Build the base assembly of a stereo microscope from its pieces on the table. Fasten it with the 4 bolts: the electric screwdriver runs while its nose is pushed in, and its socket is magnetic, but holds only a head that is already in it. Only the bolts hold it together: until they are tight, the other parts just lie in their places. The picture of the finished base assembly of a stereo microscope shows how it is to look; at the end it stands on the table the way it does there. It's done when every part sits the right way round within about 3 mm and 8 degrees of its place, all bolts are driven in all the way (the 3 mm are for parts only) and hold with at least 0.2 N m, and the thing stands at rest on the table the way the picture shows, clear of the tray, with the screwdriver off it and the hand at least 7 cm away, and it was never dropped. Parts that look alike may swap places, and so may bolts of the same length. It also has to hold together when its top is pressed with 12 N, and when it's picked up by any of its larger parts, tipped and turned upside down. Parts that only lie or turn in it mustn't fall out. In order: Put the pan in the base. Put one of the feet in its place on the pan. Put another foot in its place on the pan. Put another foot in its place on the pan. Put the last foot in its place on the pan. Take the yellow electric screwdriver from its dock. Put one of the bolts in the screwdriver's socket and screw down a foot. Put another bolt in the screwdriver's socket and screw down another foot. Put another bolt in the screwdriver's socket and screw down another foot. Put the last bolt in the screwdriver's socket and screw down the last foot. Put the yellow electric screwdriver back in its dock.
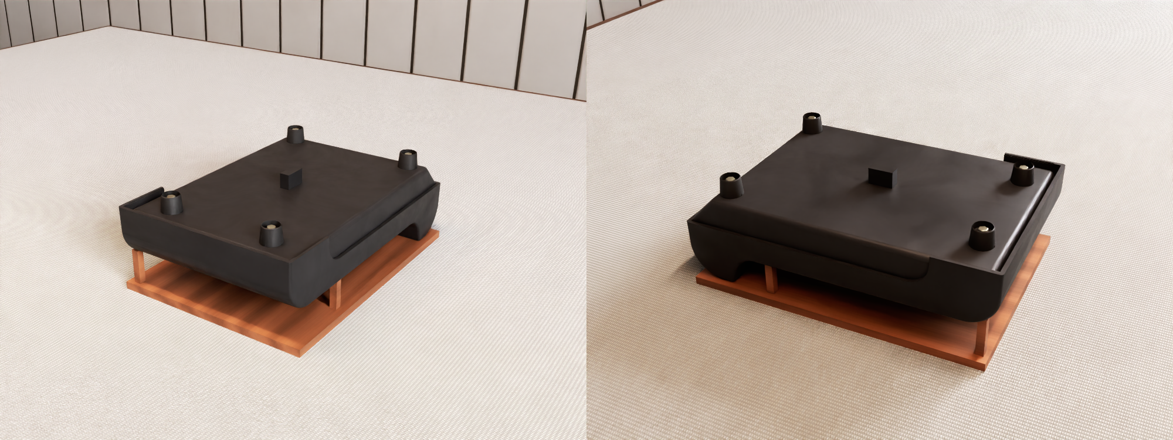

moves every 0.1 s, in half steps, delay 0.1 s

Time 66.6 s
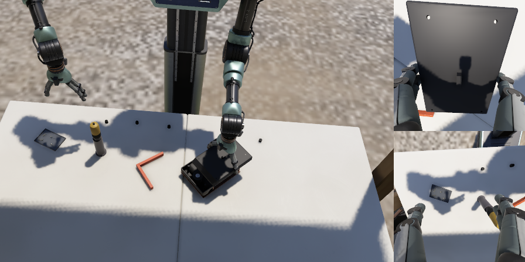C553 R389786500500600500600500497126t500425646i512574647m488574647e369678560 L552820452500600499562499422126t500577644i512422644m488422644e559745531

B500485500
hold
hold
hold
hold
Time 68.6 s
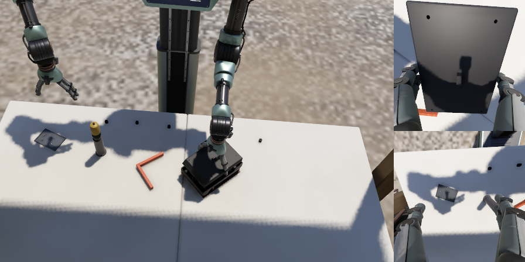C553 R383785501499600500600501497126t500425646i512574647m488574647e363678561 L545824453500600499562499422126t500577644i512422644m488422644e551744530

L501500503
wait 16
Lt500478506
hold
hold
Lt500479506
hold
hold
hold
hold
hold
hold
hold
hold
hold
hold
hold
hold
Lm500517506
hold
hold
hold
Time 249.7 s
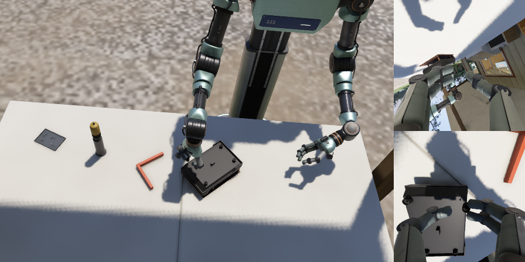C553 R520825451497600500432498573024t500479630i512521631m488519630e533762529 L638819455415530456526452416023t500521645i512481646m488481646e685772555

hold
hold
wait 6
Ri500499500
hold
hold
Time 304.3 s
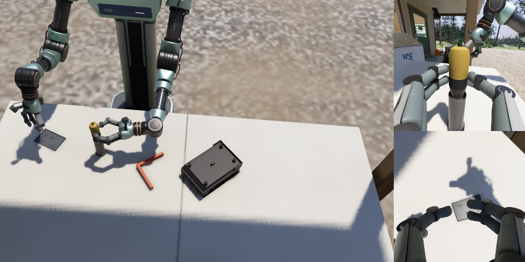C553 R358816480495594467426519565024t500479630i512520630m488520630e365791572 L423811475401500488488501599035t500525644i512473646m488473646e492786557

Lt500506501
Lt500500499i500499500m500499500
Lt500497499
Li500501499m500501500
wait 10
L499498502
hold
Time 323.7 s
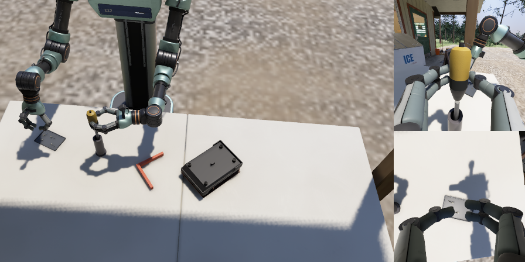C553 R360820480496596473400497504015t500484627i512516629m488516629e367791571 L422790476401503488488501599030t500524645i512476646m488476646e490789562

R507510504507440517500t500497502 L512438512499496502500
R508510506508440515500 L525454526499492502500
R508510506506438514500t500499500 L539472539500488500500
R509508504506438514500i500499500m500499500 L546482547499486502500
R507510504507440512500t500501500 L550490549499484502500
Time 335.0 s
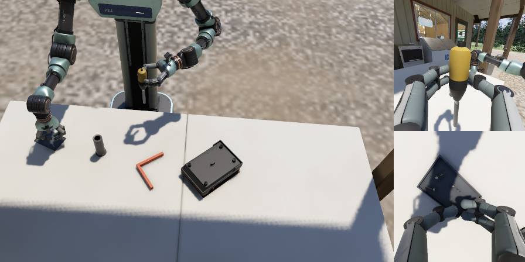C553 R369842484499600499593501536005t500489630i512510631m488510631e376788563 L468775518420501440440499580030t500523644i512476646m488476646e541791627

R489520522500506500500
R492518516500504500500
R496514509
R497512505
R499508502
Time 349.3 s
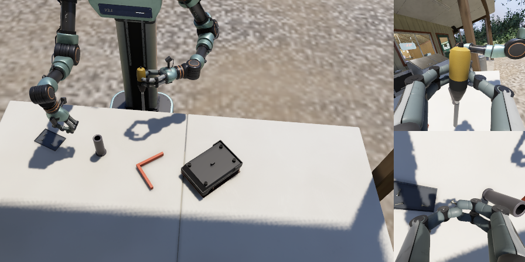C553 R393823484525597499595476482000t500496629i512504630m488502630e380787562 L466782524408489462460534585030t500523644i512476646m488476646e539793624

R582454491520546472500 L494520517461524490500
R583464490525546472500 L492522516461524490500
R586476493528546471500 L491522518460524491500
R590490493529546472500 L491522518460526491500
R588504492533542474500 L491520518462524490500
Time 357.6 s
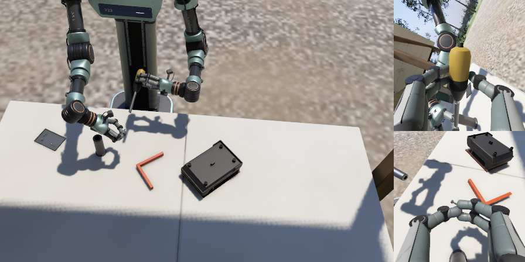C553 R449819479574566509521490403000t500496629i512504630m488502630e398779554 L462798535402501521508593535030t500523644i512476646m488476646e524801602

R498500504496504489500 L478500476504486506500
R499498502495504487500 L473502469507482508500
R499498502495504484500 L468504464509480509500
R499500502495506482500 L469504463509480509500
R499500502496506485500 L475502465507482508500
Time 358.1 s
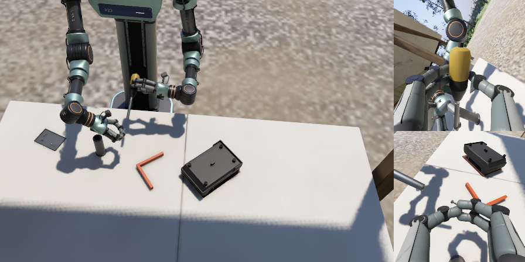C553 R449820479581558504516485403000t500496629i512504630m488502630e395782557 L455799526400493506496591541030t500523644i512476646m488476646e517802602

R501498503497504487500 L480500472505484507500
R501498503497502492500 L486500484503490504500
L491498491502494501500
hold
hold
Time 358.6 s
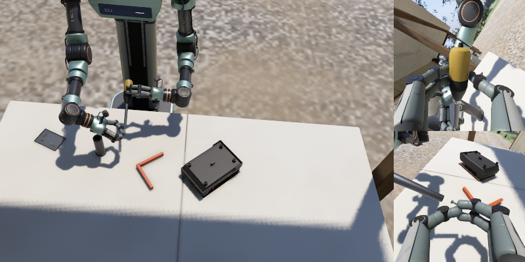C553 R449820479586552501512481403000t500496629i512504630m488502630e394783558 L451799520401489496488589544030t500523644i512476646m488476646e513803602

hold
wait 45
L498498499
L498500495
L497500492
L498502490
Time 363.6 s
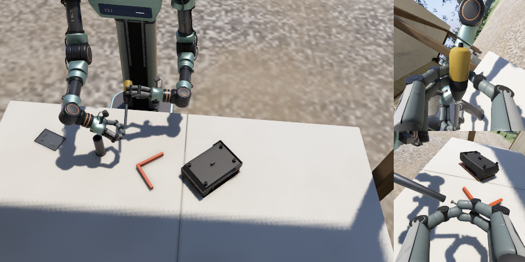C553 R449820479586552501512481403000t500496629i512504630m488502630e394783558 L451800519401489496488589544030t500523644i512476646m488476646e513803601

L499502493
L500500496
L501498498
L500498500
L500498500
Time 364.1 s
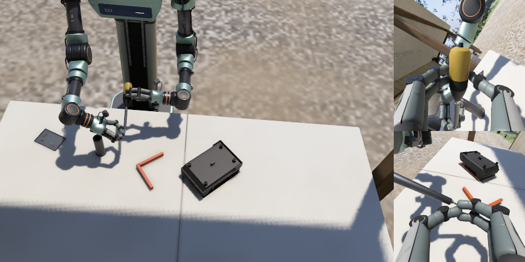C553 R449820479586552501512481403000t500496629i512504630m488502630e394783558 L451801517401489496488589544030t500523644i512476646m488476646e512803599

hold
L501498503
L503498504
L505502503496502503500
L510506503494508504500
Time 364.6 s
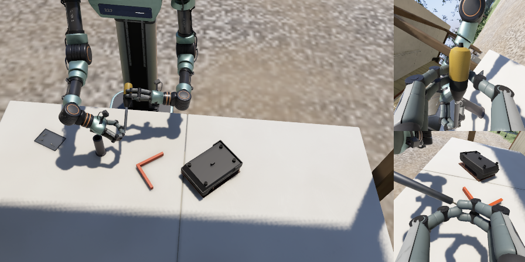C553 R449820479586552501512481403000t500496629i512504630m488502630e394783558 L452801517401489496488589544030t500523644i512476646m488476646e513803598

L514508503491512505500
L519510503489514508500
L521512502488516510500
L521512502488516507500
L514508503491510505500
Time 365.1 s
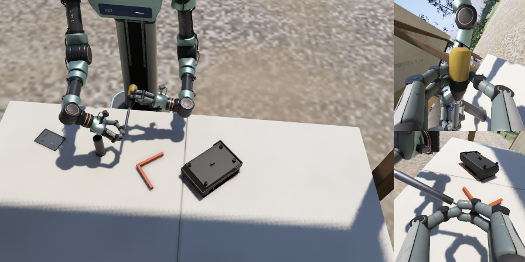C553 R449820479586552501512481403000t500496629i512504630m488502630e394783558 L456804517402483508487592538030t500523644i512476646m488476646e514801591

hold
hold
hold
hold
hold
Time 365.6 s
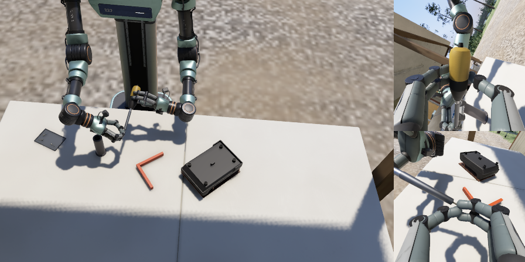C553 R449820479586552501512481403000t500496629i512504630m488502630e394784558 L458805517403481513487593535030t500523644i512476646m488476646e515801588

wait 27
Rm500498498
Rt500500499i500500499m500501500
Rt500494500i500506500m500507500
Rt500491501i500508500m500509501
Rt500490501i500509501
Rt500494501i500505501m500505501
Rt500498500i500502500
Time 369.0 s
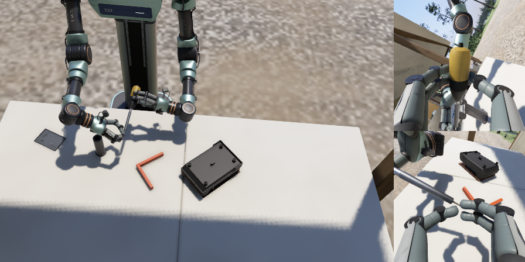C553 R449820479586552501512481403005t500488630i512510630m488510630e394783558 L458805517403481513487593535030t500523644i512476646m488476646e515801588

hold
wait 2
R498498504498500499500 L500496504
R492498498496498500500 L502492514
R484496497489494504500 L508488515502500501500
R471490499479486507500 L526484497509494504500
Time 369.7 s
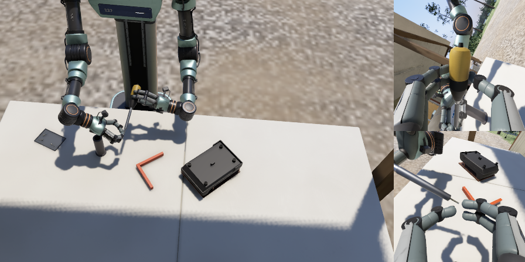C553 R448820478585552501514479403009t500486630i512512630m488512631e394783558 L459805519403481513487593536030t500523644i512476646m488476646e515801589

R460486505467476513500 L542480474516486508500
R451482509459470516500 L554480453522480509500
R443480512454466517500 L559478438526478511500
R437478514453462519500 L560474432525478512500
R437476514455462520500 L558474432525476512500
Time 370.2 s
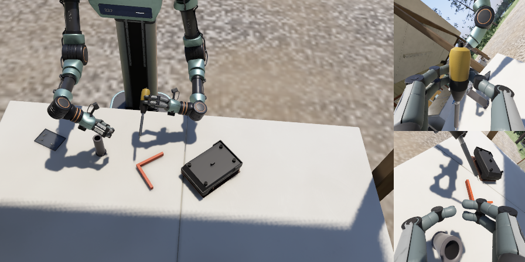C553 R435816479577563501541451423009t500486630i512512630m488512631e390784559 L472800507404474494474583549030t500523644i512476646m488476646e523799589

R436478513456460521500 L559478433528474511500
R437482514458460522500 L559482435528476511500
R437486514460458523500 L561478434528476511500
R437492514463458522500t500501500i500499500m500499500 L562474432528476511500
R436498513464456523500 L559474433530474512500
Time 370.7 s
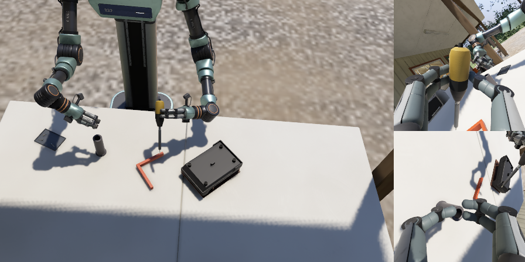C553 R418812482562578499574441468009t500486630i512512630m488512631e384786561 L489794487411469465454565561030t500523644i512476646m488476646e531796586

R435506515464454524500 L558474432529474514500
R434514517465454525500 L554476435528474511500
R434518517470452525500 L552478434528476511500
R432522516472450524500 L555478433528476511500
R433528514475450523500t500501500 L559478431530474512500
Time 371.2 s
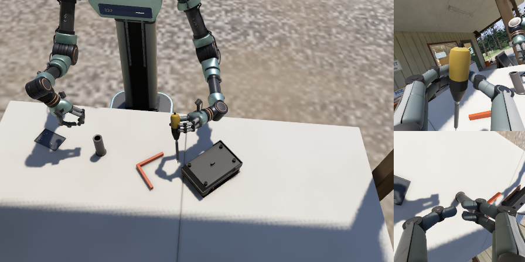C553 R398816486542591496588460527007t500487630i512511630m488511631e376788564 L507789466428474436432539562030t500523644i512476646m488476646e538791581

R430536515479448525500 L560478427530474512500
R434540517481446526500 L559476429528476511500
R435546515482446527500 L559476431526476511500
R438546512486446524500 L559478435526476511500
R439548515489442526500 L558478432526476511500
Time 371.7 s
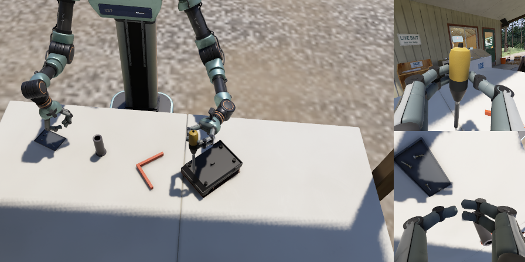C553 R379828490522597496568488572006t500488630i512511630m488511631e371791569 L524784445447487416415514552030t500523644i512476646m488476646e541786573

R445544513492444525500i500499500m500499500 L553482437526478511500
R447538512496450522500 L549488442522480509500
R455530509498460517500 L538498454517484506500
R470520507498472513500 L519508476510492503500
R481512506498482508500 L504514495
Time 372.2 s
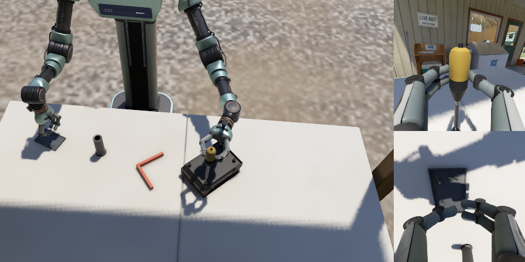C553 R367838492506600498536500593005t500488630i512510630m488510631e370792571 L536783431460499408408500540030t500523644i512476646m488476646e540781564

L500508504
hold
hold
hold
hold
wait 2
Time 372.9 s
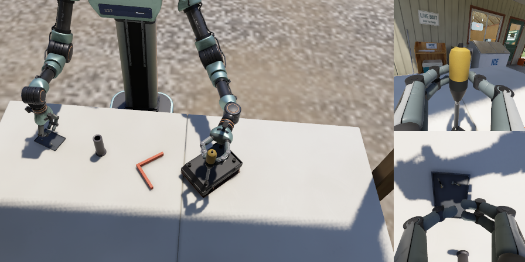C553 R365839492504600498531501595005t500488630i512510630m488510631e369792572 L537785431461500408408500539030t500523644i512476646m488476646e540780563

hold
hold
hold
hold
hold
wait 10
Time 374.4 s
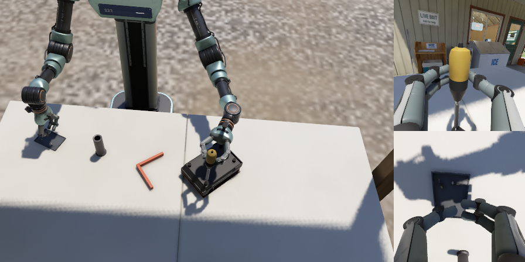C553 R365839492504600498531501595005t500488630i512510630m488510631e369792572 L537785431461500408408500539030t500523644i512476646m488476646e540780563

hold
hold
hold
hold
hold
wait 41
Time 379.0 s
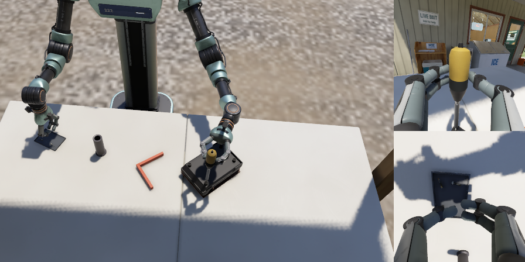C553 R365839492504600498531501595005t500488630i512510630m488510631e369792572 L537785431461500408408500539030t500523644i512476646m488476646e540780563

hold
hold
hold
hold
hold
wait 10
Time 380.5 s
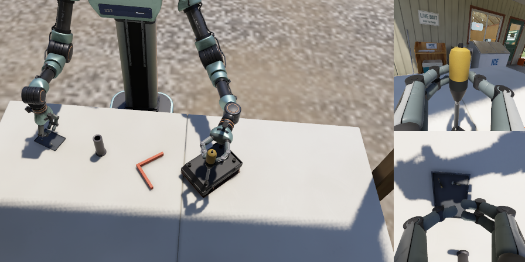C553 R365839492504600498531501595005t500488630i512510630m488510631e369792572 L537785431461500408408500539030t500523644i512476646m488476646e540780563

hold
hold
hold
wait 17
L497498501
L496502500
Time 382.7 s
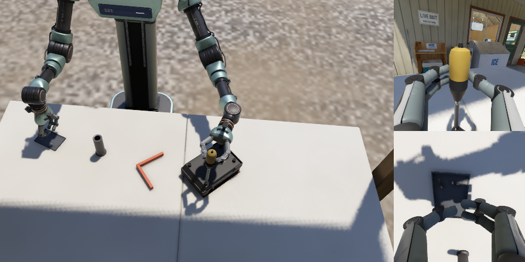C553 R365839492504600498531501595005t500488630i512510630m488510631e369792572 L537785431461500408408500539030t500523644i512476646m488476646e540780563

L496504500
L497506501
L499506502
L499504502
L499500502
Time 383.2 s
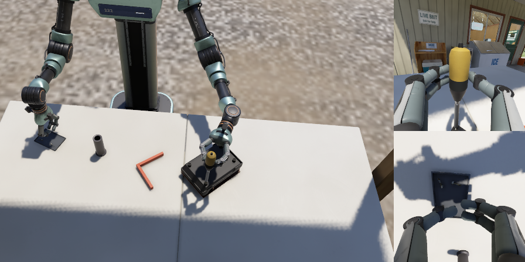C553 R365839492504600498531501595005t500488630i512510630m488510631e369792572 L536788430461500408408500539030t500523644i512476646m488476646e539780562

hold
hold
hold
L498496504
hold
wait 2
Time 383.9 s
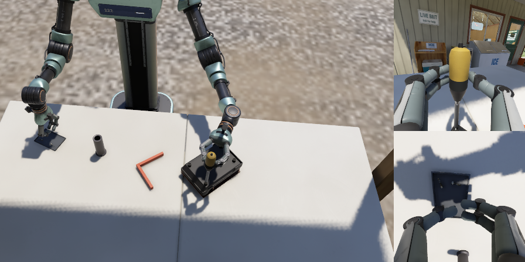C553 R365839492504600498531501595005t500488630i512510630m488510631e369792572 L536788430461500408408500539030t500523644i512476646m488476646e538780561

hold
hold
hold
hold
hold
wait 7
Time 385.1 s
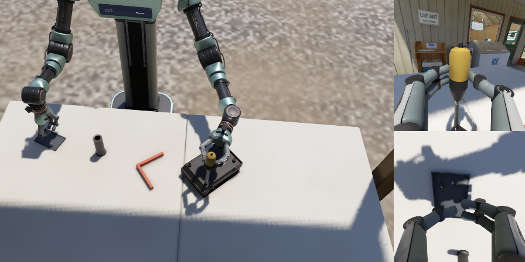C553 R365839492504600498531501595005t500488630i512510630m488510631e369792572 L536788430461500408408500539030t500523644i512476646m488476646e538780561

hold
hold
hold
hold
hold
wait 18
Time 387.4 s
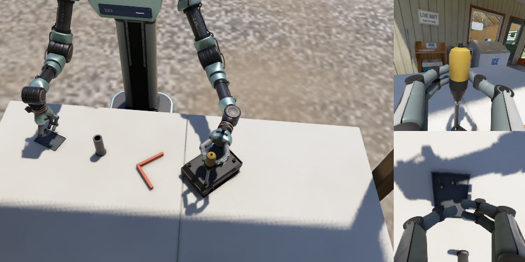C553 R365839492504600498531501595005t500488630i512510630m488510631e369792572 L536788430461500408408500539030t500523644i512476646m488476646e538780561

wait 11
L498496504
L498498504
L496500503
L496500503
L498500504
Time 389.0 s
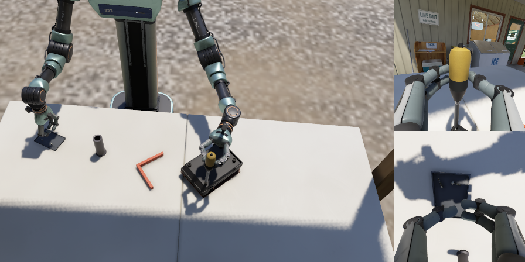C553 R365839492504600498531501595005t500488630i512510630m488510631e369792572 L536789430461500408408500539030t500523644i512476646m488476646e538780561

hold
L499498502
L499498502
hold
hold
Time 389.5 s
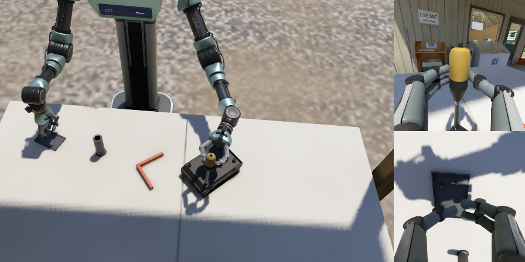C553 R365839492504600498531501595005t500488630i512510630m488510631e369792572 L536790430461500408408500539030t500523644i512476646m488476646e538780561

L498496504
L496496503
hold
L498498504
hold
L497498505
L498498504
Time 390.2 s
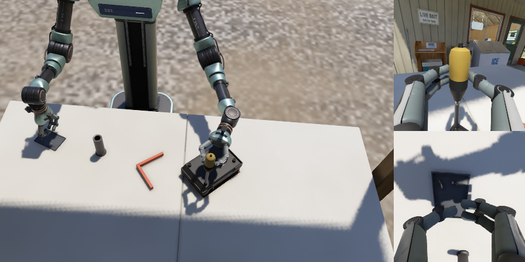C553 R365839492504600498531501595005t500488630i512510630m488510631e369792572 L536791430461500408408500539030t500523644i512476646m488476646e538780561

L498500504
L498500504
L498500504
L498498504
L498498504
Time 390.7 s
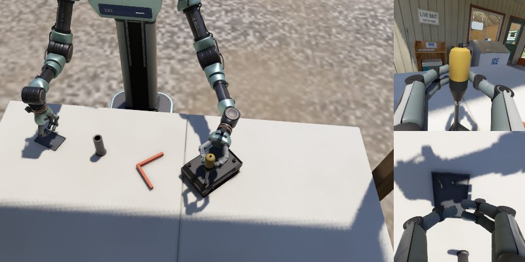C553 R365839492504600498531501595005t500488630i512510630m488510631e369792572 L536792430461500408408500539030t500523644i512476646m488476646e537780561

L498500504
hold
L499496502
hold
hold
hold
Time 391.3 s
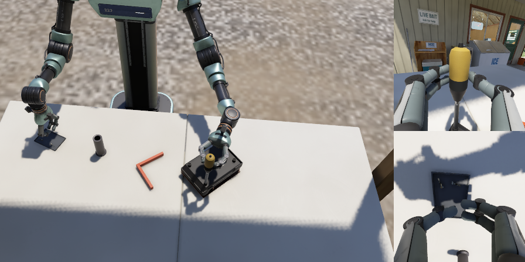C553 R365839492504600498531501595005t500488630i512510630m488510631e369792572 L536792430461500408408500539030t500523644i512476646m488476646e537780561

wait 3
L498498504
L498502504
L498504504
L499506502
L499508502
L499508502
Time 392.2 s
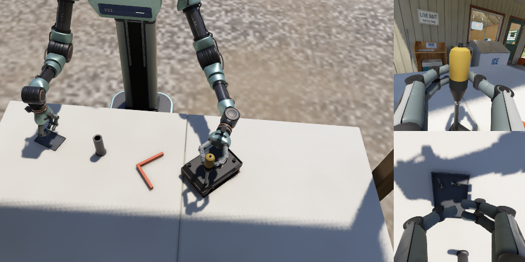C553 R365839493504600498531501595005t500488630i512510630m488510631e369792572 L536792430461500408408500539030t500523644i512476646m488476646e537780560

hold
L500508504
L500510504
hold
hold
